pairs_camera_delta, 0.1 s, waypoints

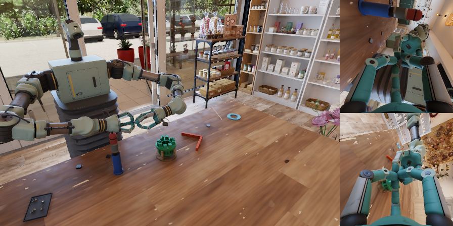R -188 48 1041, 79 -6 61, 59 -22 -78, 3, tips 0 -6 131, 11 5 133, -10 3 133. L -163 54 1038, -88 39 -27, 11 -40 -91, 14, tips 0 20 146, 6 -4 141, -15 -11 146. Base. Camera 1460, -1 -89 -46

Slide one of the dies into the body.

R: position x=-1 y=+0 z=-1 rotation rx=+0.3 ry=-0.2 rz=+0.2 grip=-3 thumb thumb_x=+0 thumb_y=+3 thumb_z=-2 index index_x=-8 index_y=-4 index_z=-6 middle middle_x=+9 middle_y=+1 middle_z=-4 | L: position x=-1 y=+0 z=+0 rotation rx=-0.6 ry=+0.3 rz=-0.6 grip=-14 thumb thumb_x=+0 thumb_y=-8 thumb_z=-4 index index_x=+0 index_y=+1 index_z=+0 middle middle_x=+8 middle_y=+10 middle_z=-6
